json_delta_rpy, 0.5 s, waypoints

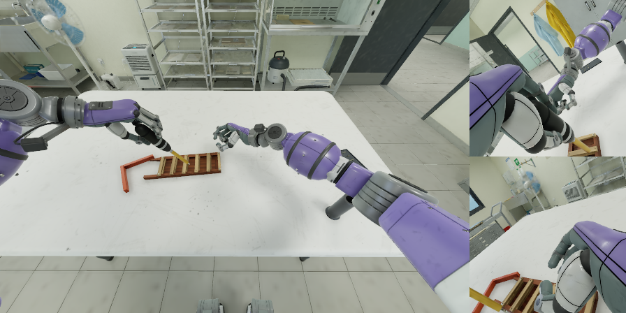R 567 74 903, -27 85 -45, 95 32 5, 11, tips 17 29 106, 18 65 108, 7 44 74, -10 40 66. L 477 221 1019, 19 -38 -90, -36 83 -43, 22, tips 15 -24 124, 24 -62 125, 6 -61 126, -10 -43 56. Base. Head 0 50. Camera 164 0 1308, 64 0 -77, 0 -100 0

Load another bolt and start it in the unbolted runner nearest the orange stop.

{"right": {"position": {"x": 12.4, "y": 19.2, "z": 3.0}, "rotation": {"roll": -3.4, "pitch": 1.7, "yaw": 2.6}, "thumb": {"thumb_x": 0.0, "thumb_y": -0.2, "thumb_z": 0.0}, "index": {"index_x": -0.3, "index_y": -0.1, "index_z": -0.1}, "middle": {"middle_x": 0.0, "middle_y": 0.0, "middle_z": 0.1}, "ring": {"ring_x": 0.0, "ring_y": -0.1, "ring_z": 0.0}}, "left": {"position": {"x": 10.4, "y": 84.5, "z": -46.0}, "rotation": {"roll": -0.3, "pitch": 1.2, "yaw": 3.7}, "grip": 0.07, "thumb": {"thumb_x": 1.7, "thumb_y": -22.0, "thumb_z": -6.0}, "index": {"index_x": -2.1, "index_y": 9.8, "index_z": -3.0}, "middle": {"middle_x": -0.4, "middle_y": 11.5, "middle_z": -5.3}, "ring": {"ring_x": 0.0, "ring_y": -0.1, "ring_z": 0.0}}}
